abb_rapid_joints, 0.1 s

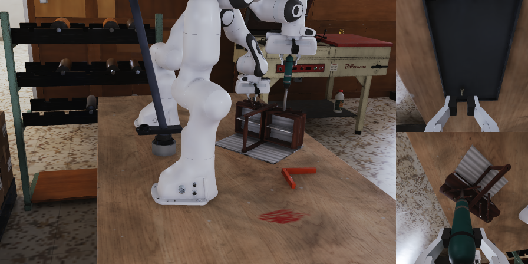R joints 17 0 20 112 0 68 -38, 507 -26 372, 0 0 -100, -97 26 0, 30. L joints -14 39 -13 111 16 32 49, 609 634 34, -1 -1 -100, -100 7 1, 14. Camera -231 -1581 674, 22 91 -34, 98 -22 3
T_ROB_R: MoveAbsJ [17.3,0.3,19.5,112.0,0.1,68.1,-38.2], vmax, fine, tool0;
T_ROB_R: g_MoveTo 30.4;
T_ROB_L: MoveAbsJ [-13.7,39.4,-12.7,110.7,15.7,32.0,48.9], vmax, fine, tool0;
T_ROB_L: g_MoveTo 14.0;

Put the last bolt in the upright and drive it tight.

T_ROB_R: MoveAbsJ [16.9,1.5,19.2,108.9,-0.4,70.0,-38.6], vmax, fine, tool0;
T_ROB_R: g_MoveTo 0.3;
T_ROB_L: MoveAbsJ [-13.9,40.3,-12.4,110.3,15.7,31.6,48.4], vmax, fine, tool0;
